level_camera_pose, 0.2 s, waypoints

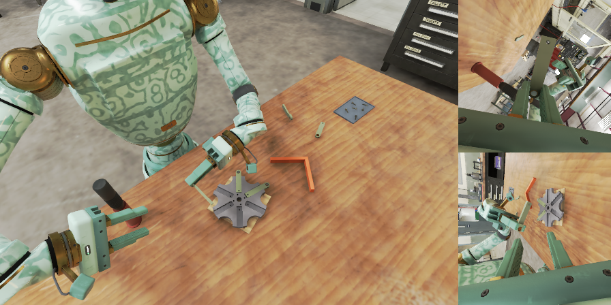R -218 464 189, 66 50 55, -10 79 -60, 40. L -129 498 306, -73 23 -64, 6 -91 -40, 17. Base. Camera 712, -6 79 62, 100 7 0
R445616297566550555490579440040 L468624327427523436506409460017 B500500500

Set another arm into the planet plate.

R438623292559564550501561421043 L468631325435546439504423437000
